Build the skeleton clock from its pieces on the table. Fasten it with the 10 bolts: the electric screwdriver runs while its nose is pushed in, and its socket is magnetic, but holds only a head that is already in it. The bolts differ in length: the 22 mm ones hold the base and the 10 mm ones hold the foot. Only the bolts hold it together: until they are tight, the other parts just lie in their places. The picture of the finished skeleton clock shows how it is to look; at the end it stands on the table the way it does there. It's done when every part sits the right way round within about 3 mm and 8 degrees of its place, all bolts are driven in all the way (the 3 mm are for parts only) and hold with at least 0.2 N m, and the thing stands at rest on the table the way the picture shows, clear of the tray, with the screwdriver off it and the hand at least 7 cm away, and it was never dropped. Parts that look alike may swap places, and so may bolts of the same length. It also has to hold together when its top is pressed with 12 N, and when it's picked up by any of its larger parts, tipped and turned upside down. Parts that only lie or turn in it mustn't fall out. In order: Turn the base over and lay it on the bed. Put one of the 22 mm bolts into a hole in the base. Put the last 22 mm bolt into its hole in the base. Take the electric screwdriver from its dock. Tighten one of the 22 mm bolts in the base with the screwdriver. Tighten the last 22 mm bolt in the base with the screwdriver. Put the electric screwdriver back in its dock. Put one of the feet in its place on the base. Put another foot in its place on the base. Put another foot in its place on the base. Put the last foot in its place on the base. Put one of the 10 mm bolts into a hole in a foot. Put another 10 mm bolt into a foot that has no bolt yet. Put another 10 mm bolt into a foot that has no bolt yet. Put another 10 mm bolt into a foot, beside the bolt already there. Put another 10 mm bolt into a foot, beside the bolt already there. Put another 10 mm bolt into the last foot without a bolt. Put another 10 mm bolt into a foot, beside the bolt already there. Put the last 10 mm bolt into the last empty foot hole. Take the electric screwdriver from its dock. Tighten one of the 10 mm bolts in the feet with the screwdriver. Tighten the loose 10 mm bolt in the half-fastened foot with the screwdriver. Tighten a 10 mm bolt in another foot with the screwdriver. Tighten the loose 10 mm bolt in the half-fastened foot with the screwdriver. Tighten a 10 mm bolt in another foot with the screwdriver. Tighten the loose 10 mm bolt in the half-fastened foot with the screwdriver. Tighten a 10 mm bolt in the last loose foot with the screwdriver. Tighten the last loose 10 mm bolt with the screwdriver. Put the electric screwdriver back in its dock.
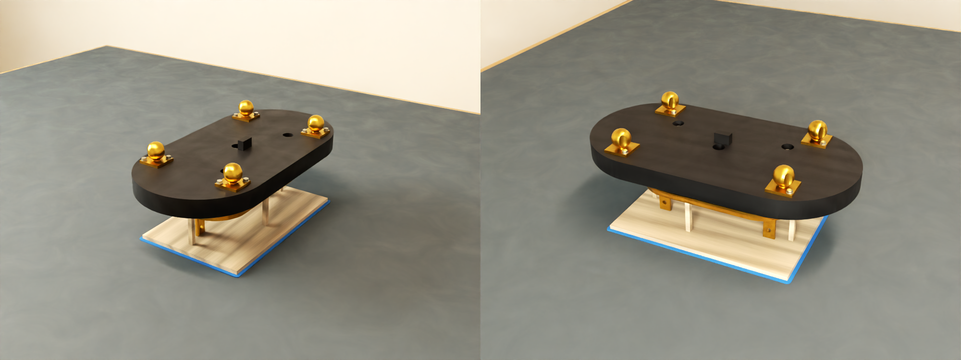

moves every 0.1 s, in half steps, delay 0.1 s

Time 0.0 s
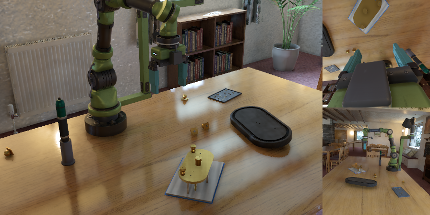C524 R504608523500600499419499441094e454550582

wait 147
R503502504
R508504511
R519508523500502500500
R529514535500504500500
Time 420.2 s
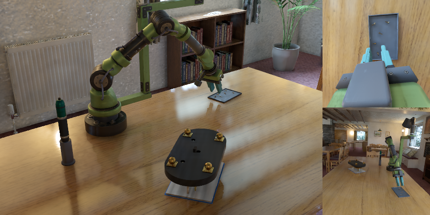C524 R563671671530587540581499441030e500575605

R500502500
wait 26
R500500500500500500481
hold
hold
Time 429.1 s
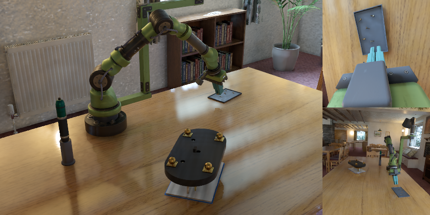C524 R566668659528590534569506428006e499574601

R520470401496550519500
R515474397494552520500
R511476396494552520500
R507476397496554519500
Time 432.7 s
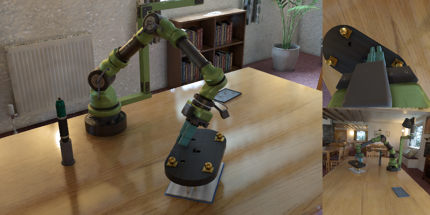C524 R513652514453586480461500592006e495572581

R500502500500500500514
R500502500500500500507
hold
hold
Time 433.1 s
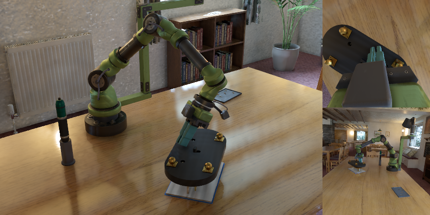C524 R513652514453586480461500592012e495572581

hold
hold
hold
hold
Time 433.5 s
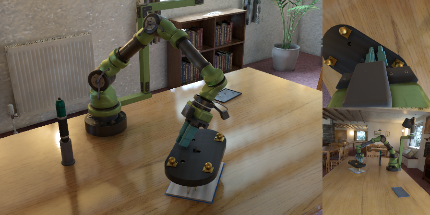C524 R513652514453586480461500592013e495573581

hold
hold
hold
hold
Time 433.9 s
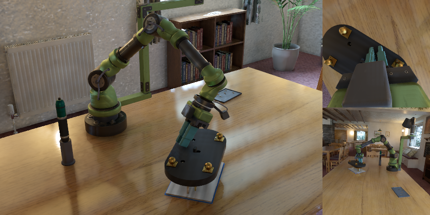C524 R513652514453586480461500592013e495572581

hold
hold
hold
hold
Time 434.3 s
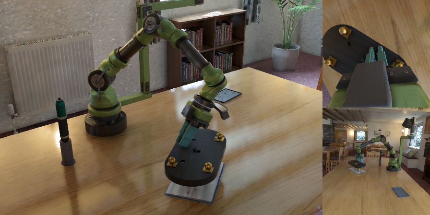C524 R513652514453586480461500592013e495572581

hold
hold
R500498500
R500494500502500500500
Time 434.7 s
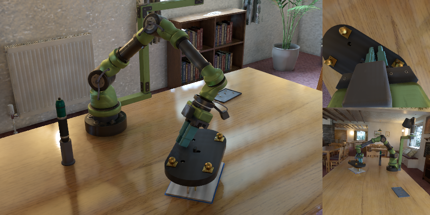C524 R513652514453586480461500592013e495572581

R500490500503498495500
R500486500504498489517
R500482500507500482500
R500478500511500473500
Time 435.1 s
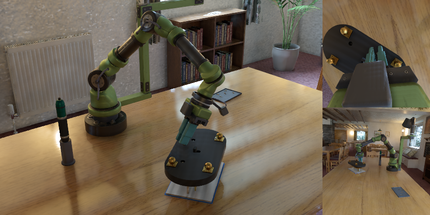C524 R513650514459589482460500592013e493570581

R504478499516500464500
R506478501520500455500
R504480501521498451500
R504482501523498449500
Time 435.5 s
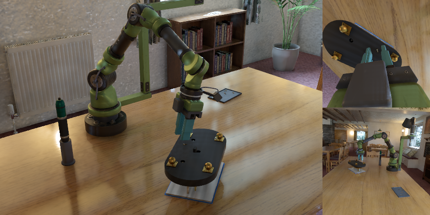C524 R514645515486599494460500591030e482563578

R505486503525498448500
R505490503523498449500
R507494503523500449500
R507496503525500448500
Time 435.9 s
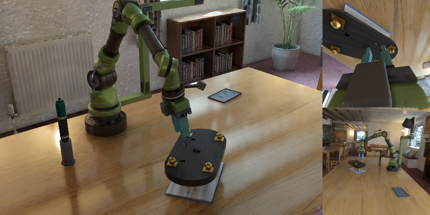C524 R515643515525596512458500591030e470558573

R504498501525498448500
R502502502525498448500
R504506501525498448500
R504508501523498449500
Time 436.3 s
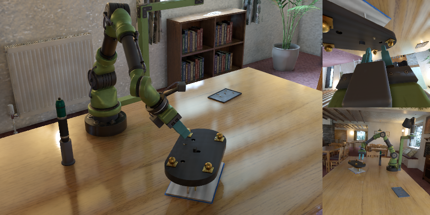C524 R516643516558576529457499590030e464559565

R505512503523498451500
R505514503522498455500
R502512502517500462500
R502510500512500469500
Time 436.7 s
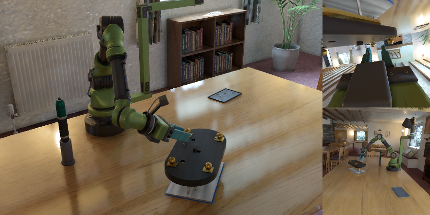C524 R517645517580545540455499589030e460567551

R502508500510500480500
R500506500506500489500
R498504500503500493500
hold
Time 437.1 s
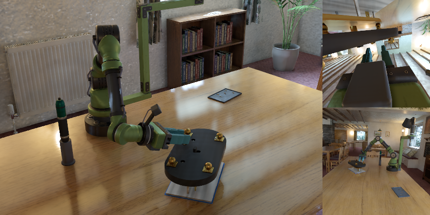C524 R517647517585531543455500589030e457572544

hold
hold
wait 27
R502504498
R502510498
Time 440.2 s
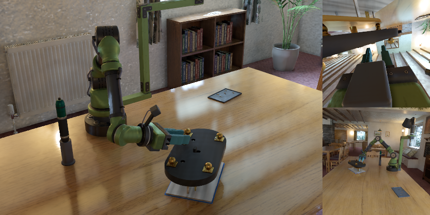C524 R517647517585530543455500589030e457573543

R500514498
R500514498
R500512500
R500508500
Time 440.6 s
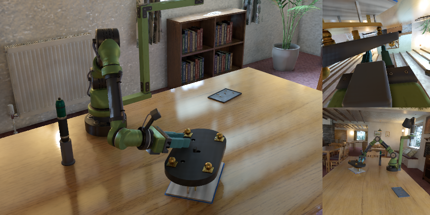C524 R517650516585530543455500589030e457575542

R500504500
hold
R500500500500500500470
hold
hold
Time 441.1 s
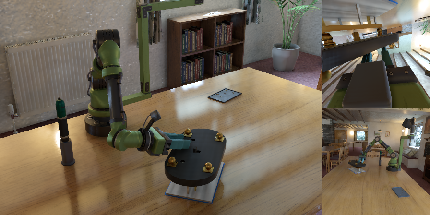C524 R517651516585530543455500589030e457575541

hold
hold
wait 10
R500498500
R500496500
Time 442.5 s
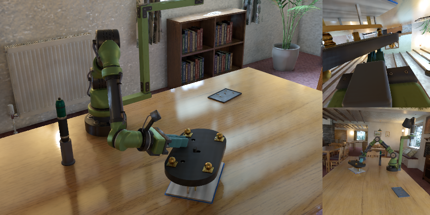C524 R517651516585530543455500589006e457575541

R500492500498500502500
R500486498497500505500
R500480492494500511500
R499476486490500520500
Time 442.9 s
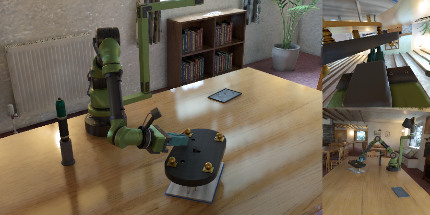C524 R517649516585532542455500589006e457574543

R496474480485500529500
R495476474482500536500
R492478471478500543500
R490480467475500548500
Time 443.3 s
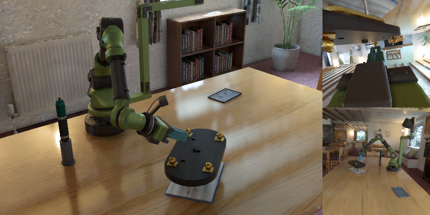C524 R516644512576553538455500589006e460567551

R489486463475502550500
R491492463475502550500
R493496465475500550500
R493502465473500552500
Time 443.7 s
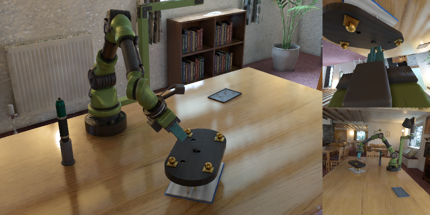C524 R514640504551583524456501590006e466563559

R491510465475502550500
R494516467476502547500
R494520469478500543500
R495524474481500536500
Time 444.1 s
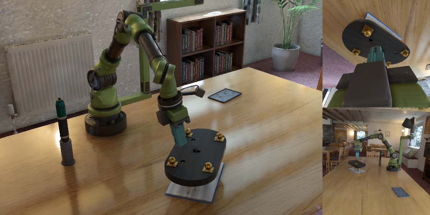C524 R512642496516598506456501590006e475566562

R496526480487500527500
R495524487491500518500
R497522493496500509500
R500518498499500504500
